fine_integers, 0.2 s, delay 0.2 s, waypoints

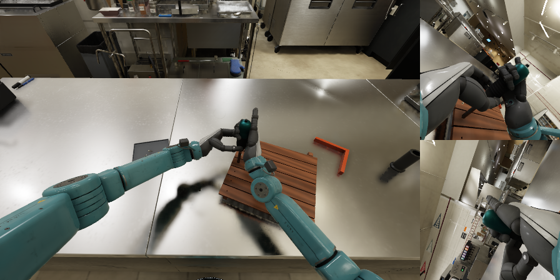R 559 -62 223, 47 79 39, 86 -51 -2, 0, tips 66 96 78, 20 29 81, 5 25 66. L 533 -101 149, -35 -94 7, -94 35 0, 27, tips 15 -26 124, 20 -69 125, 4 -68 125. Base. Head 0 48. Camera 150 0 591, 67 0 -74, 0 -100 0
55935,-6189,22321,-12104,-6642,-18100,0,6632,9622,7778,1994,2933,8103,486,2542,6593,53293,-10113,14877,9021,-13011,9680,2726,1507,-2632,12413,1991,-6948,12537,393,-6767,12523,0,0,0,-10,8386

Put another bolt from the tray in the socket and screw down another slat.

55921,-6296,21898,-11953,-6743,-18075,0,6457,9599,7955,2074,2956,7014,482,2893,6111,53331,-10032,14883,9025,-13014,9676,1324,1825,-6231,10914,1983,-4245,11543,483,-5372,12008,6,17,0,-13,8385
